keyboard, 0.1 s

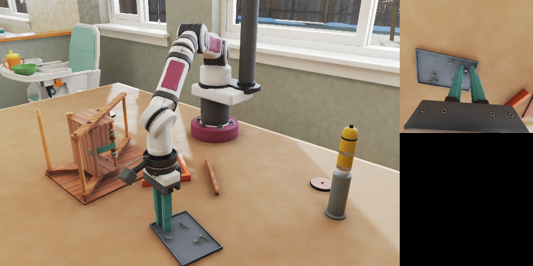R -81 484 620, 0 100 0, -64 0 77, 15. Camera 1261, 0 40 92, 100 0 0

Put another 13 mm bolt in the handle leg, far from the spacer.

> x15
